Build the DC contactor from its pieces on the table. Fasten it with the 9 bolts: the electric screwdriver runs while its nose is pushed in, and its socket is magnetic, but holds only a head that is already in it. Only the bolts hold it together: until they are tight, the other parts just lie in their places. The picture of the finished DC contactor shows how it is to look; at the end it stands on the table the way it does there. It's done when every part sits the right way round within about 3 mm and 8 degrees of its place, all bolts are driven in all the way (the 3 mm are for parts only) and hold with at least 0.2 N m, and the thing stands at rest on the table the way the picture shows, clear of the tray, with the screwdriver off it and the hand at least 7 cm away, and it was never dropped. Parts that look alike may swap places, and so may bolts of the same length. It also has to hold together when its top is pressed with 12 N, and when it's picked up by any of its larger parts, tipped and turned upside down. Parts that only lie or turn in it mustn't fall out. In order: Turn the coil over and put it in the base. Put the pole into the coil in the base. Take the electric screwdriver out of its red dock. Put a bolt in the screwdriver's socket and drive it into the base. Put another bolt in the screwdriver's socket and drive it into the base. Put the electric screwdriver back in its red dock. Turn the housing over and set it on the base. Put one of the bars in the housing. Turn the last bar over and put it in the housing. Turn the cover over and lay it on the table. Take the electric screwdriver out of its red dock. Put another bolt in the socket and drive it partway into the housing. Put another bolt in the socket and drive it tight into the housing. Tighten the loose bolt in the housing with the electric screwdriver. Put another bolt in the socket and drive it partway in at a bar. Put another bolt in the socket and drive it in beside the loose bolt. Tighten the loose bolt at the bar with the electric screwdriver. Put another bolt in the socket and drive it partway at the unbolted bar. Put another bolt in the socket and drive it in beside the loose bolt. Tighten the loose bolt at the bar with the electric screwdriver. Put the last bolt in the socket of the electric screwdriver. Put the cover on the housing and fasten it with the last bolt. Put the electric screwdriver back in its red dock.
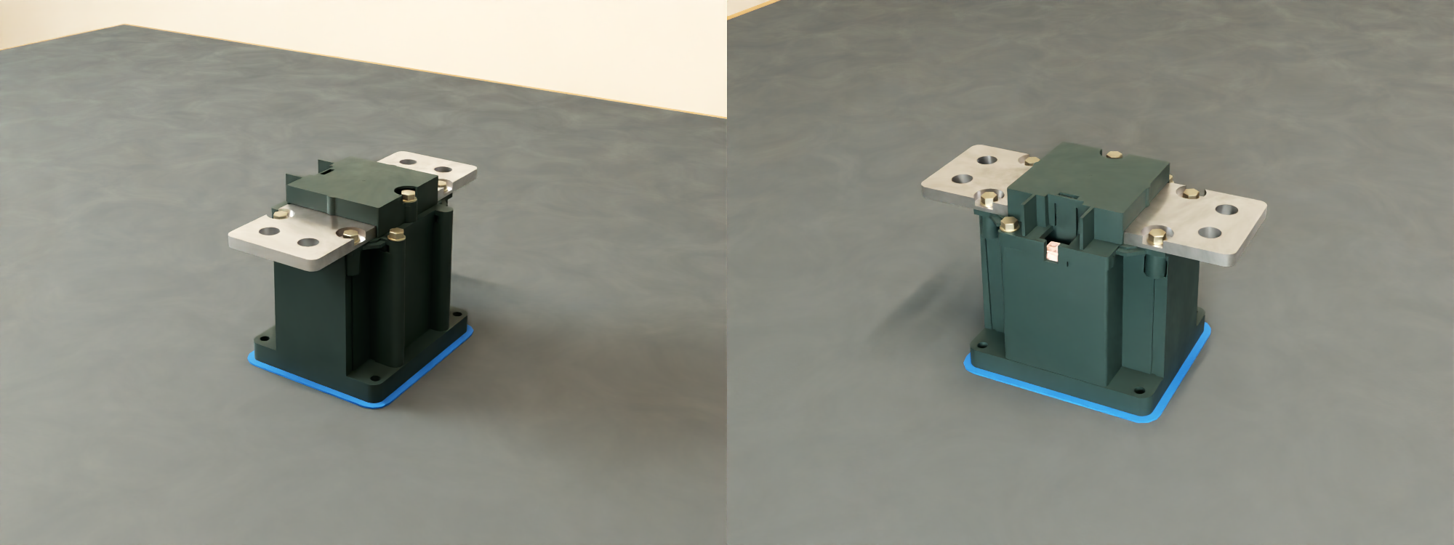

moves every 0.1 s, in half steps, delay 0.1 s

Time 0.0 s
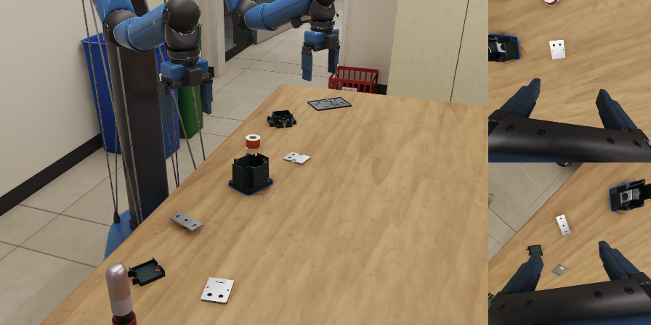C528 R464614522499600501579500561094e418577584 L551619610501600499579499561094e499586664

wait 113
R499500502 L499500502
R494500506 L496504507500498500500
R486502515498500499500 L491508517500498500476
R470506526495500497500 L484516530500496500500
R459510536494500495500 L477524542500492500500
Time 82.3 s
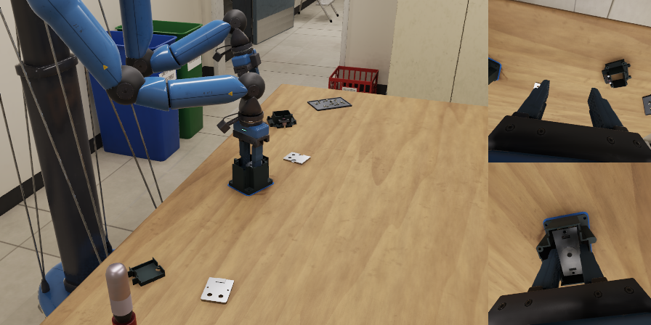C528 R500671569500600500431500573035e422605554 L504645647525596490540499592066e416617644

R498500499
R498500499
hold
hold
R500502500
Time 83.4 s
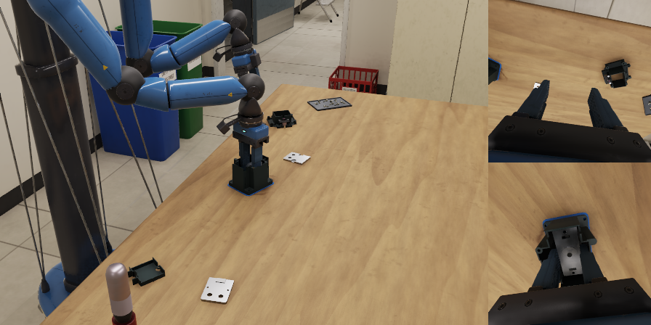C528 R500672569499600500431500573035e422605554 L504645647525596490540499592066e416617644

hold
R500500500
R500504500
R500508500
R500508500
R501508502
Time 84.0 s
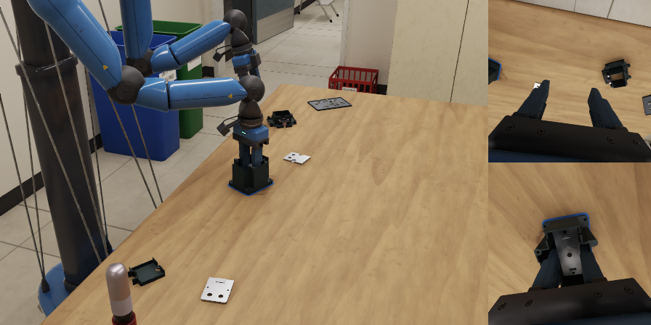C528 R500674569499600500431500573035e422605554 L504645647525596490540499592066e416617644

R500508500
R500498500
hold
hold
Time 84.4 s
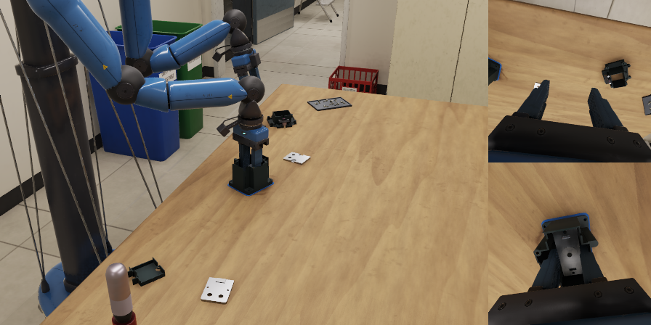C528 R500674569500600500431500573035e422605554 L504645647525596490540499592066e416617644

hold
hold
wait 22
R501498498
hold
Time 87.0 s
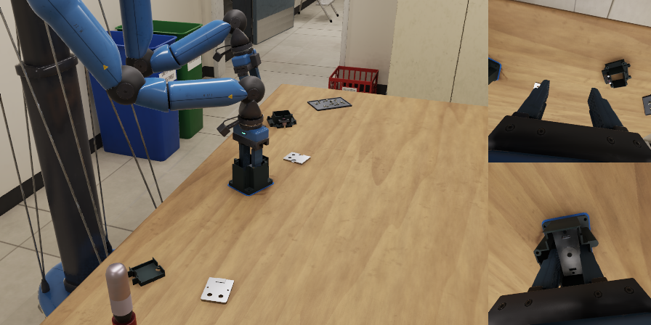C528 R500674569499600500431500573035e422605554 L504645647525596490540499592066e416617644

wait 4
R500500500500500500515
R500500500500500500504
hold
hold
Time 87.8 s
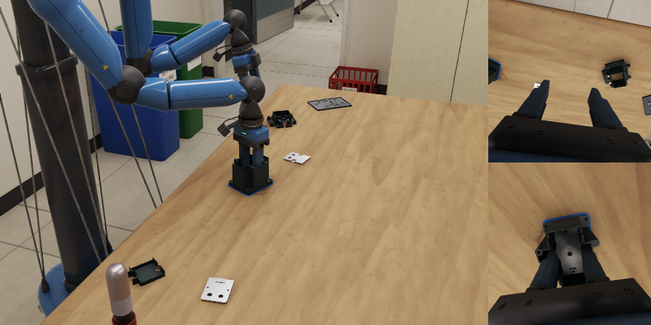C528 R501674568500600500431500573049e422605554 L504645647525596490540499592066e416617644

hold
hold
hold
hold
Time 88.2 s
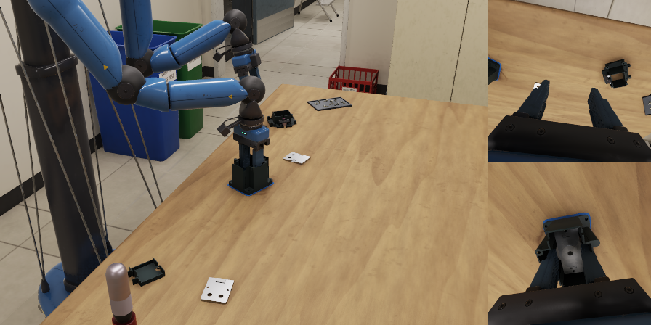C528 R500674569500600500431500573039e422605554 L504645647525596490540499592066e416617644

hold
R499494498
R500484500
R500466500
